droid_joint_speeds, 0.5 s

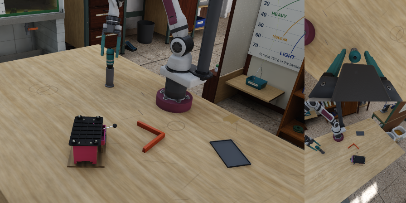R joints 77 22 108 1 72 -148, 147 -312 172, 26 22 -94, 63 -77 0, 60. Camera 973 785 699, -63 -60 -49, -72 68 9

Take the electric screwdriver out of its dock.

[0.01, 0.14, 0.06, 0.11, -0.22, -0.02, 0.25]
